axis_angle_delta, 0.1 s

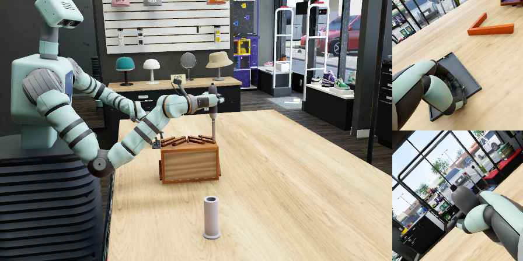R 653 -199 298, 59 81 1, 81 -59 -2, 0, tips 11 47 97, 18 25 96, 5 35 64. L 443 187 2, -5 -34 -94, -99 14 0, 0, tips 15 -33 90, 16 -44 92, 5 -36 59. Base. Camera 355 -1507 543, 16 95 -27, 99 -17 -3

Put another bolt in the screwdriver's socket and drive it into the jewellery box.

right position: 0.1 -0.1 -0.4; rotation: 0.92 -0.28 0.27 0.6; thumb: 0.7 1.1 -0.5; index: 0.2 -0.7 -0.5; middle: 0.0 0.0 -0.3
left position: 0.0 0.0 -0.1; thumb: 0.0 -0.1 0.0; index: 0.0 0.1 -0.1; middle: 0.0 0.0 0.1
base: 0.0 0.0 0.0
